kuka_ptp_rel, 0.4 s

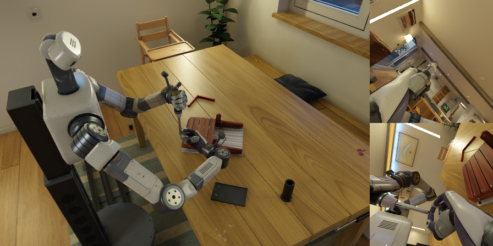R joints 38 34 -49 74 147 -92 13, 427 -100 207, -86 42 29, 38 91 -18, 0, tips 20 42 106, 20 53 107, 6 45 62, -10 43 56, -22 42 51. L joints 38 11 -42 105 126 -41 17, 393 -132 416, -72 -66 24, -70 64 -32, 0, tips 69 -93 80, 22 -49 86, 5 -43 81, -11 -41 78, -29 -44 74. Torso joints 680. Base. Camera 132 -1002 1037, 27 73 -63, 92 -40 -7

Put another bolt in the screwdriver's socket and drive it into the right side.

R: PTP_REL {A1 -0.33, A2 -1.20, A3 0.96, A4 -1.12, A5 0.20, A6 -1.23, A7 -3.35}
R: SET_thumb({thumb_x -0.6, thumb_y -1.5, thumb_z 1.1})
